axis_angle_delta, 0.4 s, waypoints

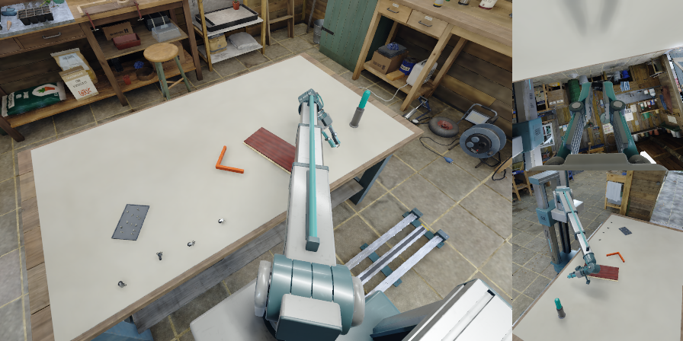R 487 -592 85, -77 -16 -62, 5 -98 19, 14. Base. Camera 18 130 902, 51 -33 -79, -54 -84 0

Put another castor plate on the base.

position: 0.3 8.7 0.8; rotation: -0.36 -0.82 -0.45 37.4; gripper: 0.9
